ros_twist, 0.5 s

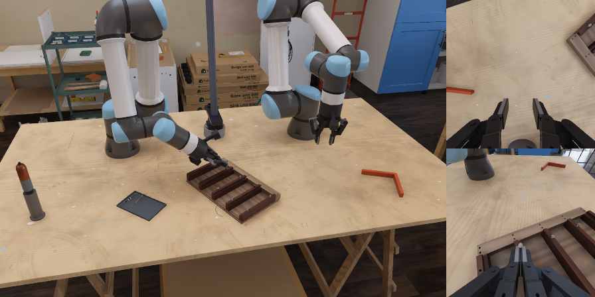R 344 -35 834, -8 76 -64, 99 11 0, 2. L 430 330 951, 0 0 -100, -26 -97 0, 40. Camera 1469 -268 1615, -83 18 -53, 20 98 1

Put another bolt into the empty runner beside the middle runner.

right_twist: {linear: {x: 0.000, y: 0.000, z: -0.007}, angular: {x: 0.00, y: 0.00, z: 0.00}}
right_gripper: {position: 0.000}
left_twist: {linear: {x: 0.000, y: 0.000, z: 0.000}, angular: {x: 0.00, y: 0.00, z: 0.00}}
left_gripper: {position: 0.040}
